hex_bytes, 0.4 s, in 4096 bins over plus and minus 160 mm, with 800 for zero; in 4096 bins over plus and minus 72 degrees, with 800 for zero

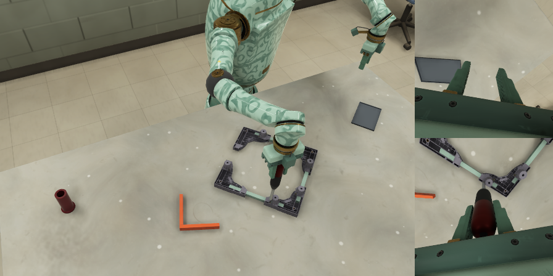R 218 882 635, 0 100 -1, 93 0 36, 32. L 682 935 1253, -1 100 0, 63 1 78, 46. Base. Camera 1086, 0 75 66, 100 0 0

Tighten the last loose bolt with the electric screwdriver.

8057FE871800800800FFF800800800800800800957800800800
